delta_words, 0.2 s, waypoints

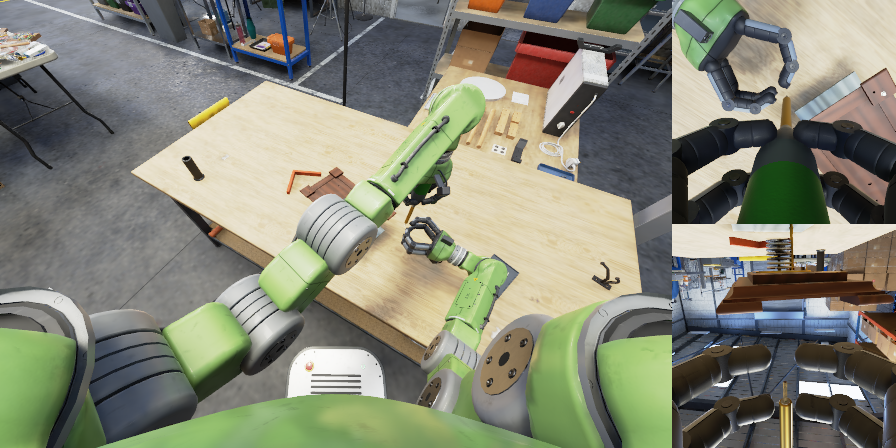R 220 631 393, -81 1 58, -58 0 -81, 13, tips 18 -15 131, 18 15 131, -18 15 131, -18 -14 130. L 215 491 399, 2 100 1, -100 2 -8, 9, tips 19 13 130, 18 -12 130, -18 -9 129, -18 11 129. Base. Camera 785, 0 84 54, 100 0 0

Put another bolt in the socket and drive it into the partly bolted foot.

R right 18 down 1 near 11 tipnear 2 tipleft 1 close 1t500500500i500500500m500500500r500500500 L left 3 up 10 near 1 close 9t499487489i500524481m500521483r500477483 B500500500
